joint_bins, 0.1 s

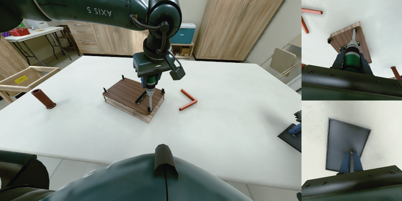R joints 42 79 -42 68 -98 87 -164, 397 -622 15, 0 0 -100, 50 86 0, 10. L joints 124 17 -102 105 -77 90 -66, 420 45 223, 29 17 -94, -50 87 0, 37. Torso joints 271. Base. Head 6 45. Camera 110 9 441, 70 7 -71, 10 -99 0

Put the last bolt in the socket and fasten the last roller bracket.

128 128 128 128 128 128 128 23 128 128 128 128 128 128 128 1 128 128 128 128 128 128
